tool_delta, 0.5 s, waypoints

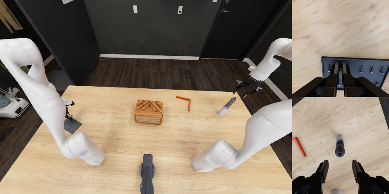R 625 552 488, -1 100 0, 84 0 -55, 50. L -613 793 434, -3 100 -6, 91 0 -41, 6. Camera 1581, 0 77 64, 100 0 0

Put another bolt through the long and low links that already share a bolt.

R500500500 L506507476499500501494
